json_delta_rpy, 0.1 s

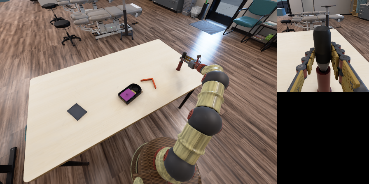R 881 -400 158, 95 26 -19, 26 -96 0, 36. Base. Camera 52 176 794, 58 -8 -81, -13 -99 0

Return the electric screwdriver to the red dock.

{"arm": {"position": {"x": 0.2, "y": -0.4, "z": -2.4}, "grip": 0.00}}
